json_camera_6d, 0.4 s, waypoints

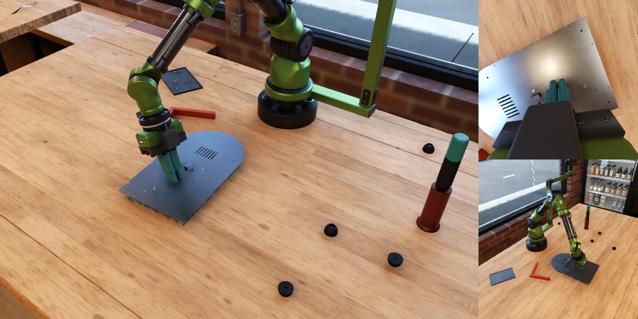R -148 36 1028, 24 88 41, -71 44 -54, 6. Camera 720, 0 -77 -63
{"arm": {"position": [-0.148, 0.036, 1.028], "rotation": [0.658, 0.159, -0.736, -0.713, 0.443, -0.543], "gripper": 0.006}}

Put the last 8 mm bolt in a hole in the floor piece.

{"arm": {"position": [-0.147, 0.037, 1.028], "rotation": [0.659, 0.159, -0.735, -0.713, 0.443, -0.543], "gripper": 0.022}}
